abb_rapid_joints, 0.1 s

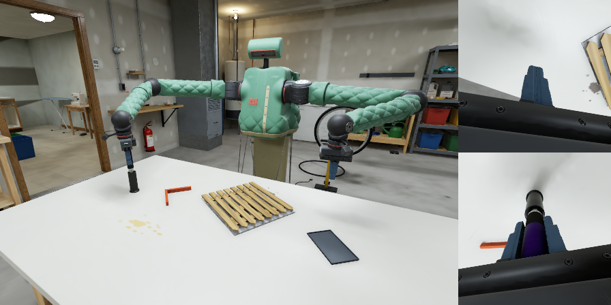R joints 97 50 -111 85 -83 75 -113, 874 -391 162, -2 2 -100, -56 -83 -1, 29. L joints 74 81 -82 118 -96 83 49, 615 504 173, 0 0 -100, 21 -98 0, 0. Torso joints 683. Base. Camera 1536 539 539, -83 -46 -31, -48 88 0
T_ROB_R: MoveAbsJ [97.0,49.7,-111.2,85.0,-82.8,74.6,-112.6], vmax, fine, tool0;
T_ROB_R: g_MoveTo 29.2;
T_ROB_L: MoveAbsJ [73.9,81.2,-82.4,117.9,-96.4,83.1,48.9], vmax, fine, tool0;
T_ROB_L: g_MoveTo 0.0;
Set_torso [682.9];
Set_base [0.0,0.0,0.0];

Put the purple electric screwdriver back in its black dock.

T_ROB_R: MoveAbsJ [96.9,49.7,-111.2,85.0,-82.8,74.5,-112.6], vmax, fine, tool0;
T_ROB_R: g_MoveTo 19.4;
T_ROB_L: g_MoveTo 4.3;
